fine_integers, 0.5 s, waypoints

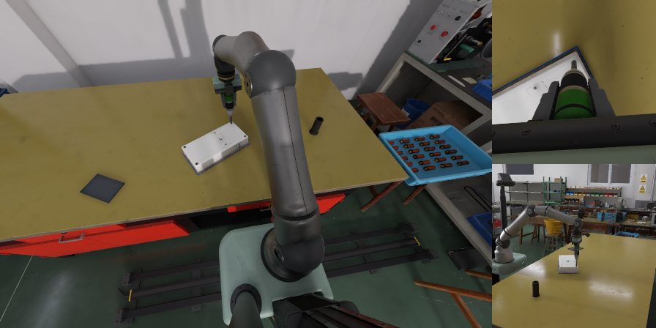R 655 110 168, 1 0 -100, 10 -100 0, 37. Base. Camera 2 138 643, 55 -9 -83, -16 -99 0
65516,10987,16802,31343,1534,120,3668,0,0,0

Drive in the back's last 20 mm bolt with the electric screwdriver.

65524,10985,16302,31362,1531,16,93,1,1,0
